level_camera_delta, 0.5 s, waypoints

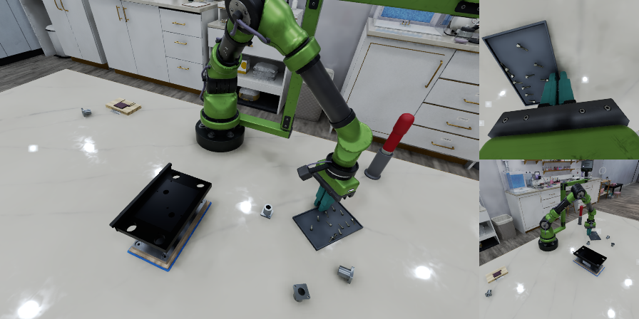R 248 485 381, 0 100 0, -41 0 91, 8. Camera 500, 4 67 74, 100 -6 0

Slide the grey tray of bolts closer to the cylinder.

R498478495499494501510
